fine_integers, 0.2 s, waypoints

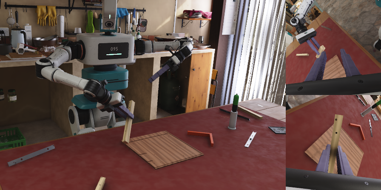R 545 -127 154, -1 76 -65, 79 41 47, 18. L 424 87 296, -1 -84 -54, -84 30 -45, 42. Base. Camera 1737 -885 702, -78 55 -29, 56 83 5
54474,-12723,15372,-11164,-23055,-10539,1784,42449,8739,29596,11510,-21147,11481,4207,0,0,0

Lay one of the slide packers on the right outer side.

53595,-10727,16481,-11679,-21349,-11229,0,43747,8282,27499,11945,-19491,11873,4207,0,1,0
